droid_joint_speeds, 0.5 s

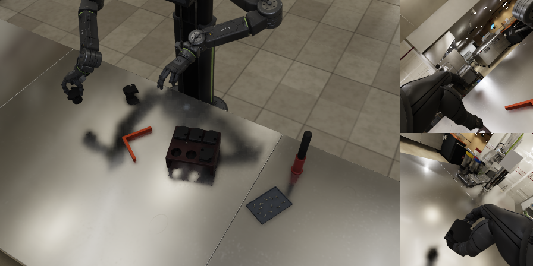R joints 83 1 -114 42 67 -81 123, 665 -119 160, 10 3 -99, 31 -95 0, 45, tips 14 12 105, 19 69 105, 5 69 105, -8 36 47, -18 35 43. L joints 83 77 -100 125 10 -40 82, 544 273 288, 49 -7 -87, -86 12 -50, 69, tips 13 2 105, 20 -80 105, 6 -80 106, -8 -34 55, -18 -33 50. Torso joints 781. Base. Camera 1445 945 1326, -56 -33 -76, -50 86 0

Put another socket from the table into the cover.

[0.00, 0.00, 0.00, 0.01, 0.00, 0.00, 0.00, 0.63, 0.000, 0.000, 0.000, 0.000, 0.000, 0.000, 0.000, 0.000, 0.000, 0.000, 0.000, 0.000, 0.000, 0.000, 0.000, 0.00, 0.00, 0.00, 0.00, 0.00, 0.00, 0.00, 0.14, 0.000, 0.000, 0.000, 0.000, 0.000, 0.000, 0.000, 0.000, 0.000, 0.000, 0.000, 0.000, 0.000, 0.000, 0.000, 0.000, -0.001, 0.275, 0.000]
